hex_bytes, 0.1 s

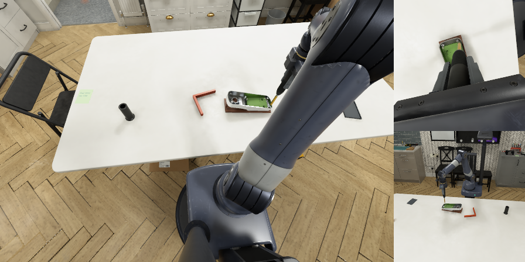R 367 475 477, -1 100 0, -1 0 -100, 30. Base. Camera 676, 0 88 47, 100 0 0

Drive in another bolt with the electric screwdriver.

7FB7FC815800800800FFF800800800
